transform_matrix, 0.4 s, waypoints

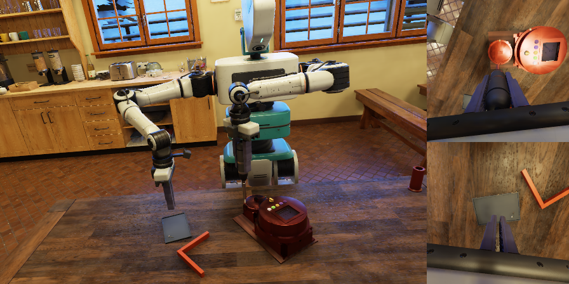R 402 -360 109, 0 0 -100, 100 0 0, 7. L 383 -89 238, 0 0 -100, 79 62 0, 35. Base. Camera 1256 -121 718, -91 -7 -40, -3 99 -10
right matrix: -0.004 1.000 0.004 0.402 1.000 0.004 -0.002 -0.360 -0.002 0.004 -1.000 0.109; gripper: 0.007
left matrix: -0.615 0.788 -0.002 0.383 0.788 0.615 -0.004 -0.089 -0.002 -0.004 -1.000 0.238; gripper: 0.035
base: 0.000 0.000 0.000

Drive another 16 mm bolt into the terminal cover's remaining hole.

right matrix: -0.004 1.000 0.005 0.401 1.000 0.004 -0.002 -0.360 -0.002 0.004 -1.000 0.109; gripper: 0.009
left matrix: -0.615 0.788 -0.002 0.387 0.788 0.615 -0.005 -0.086 -0.003 -0.004 -1.000 0.237; gripper: 0.000
